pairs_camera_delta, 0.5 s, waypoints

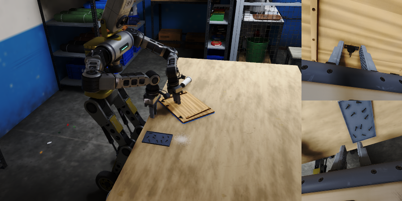R 14 70 1366, 4 86 51, -37 49 -79, 26. L 168 3 1670, 21 82 53, 45 40 -80, 38. Base. Camera 888, -4 -86 -51

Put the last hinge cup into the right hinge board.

L: position x=-1 y=-5 z=-2 grip=+9 | base forward=+0 left=+0 turn_left=+0.0
